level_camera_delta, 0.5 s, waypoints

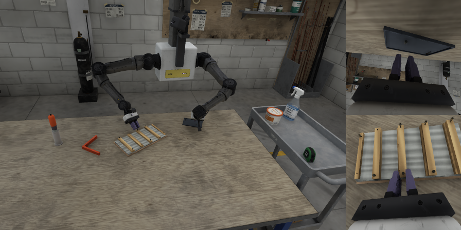R -195 924 1257, 53 64 -56, -68 -8 -73, 14. L 239 913 1388, 6 75 66, -100 0 9, 14. Base. Camera 969, 4 54 84, 100 -6 0

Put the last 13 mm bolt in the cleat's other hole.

R500500500500500500500 L501533499 B500500500
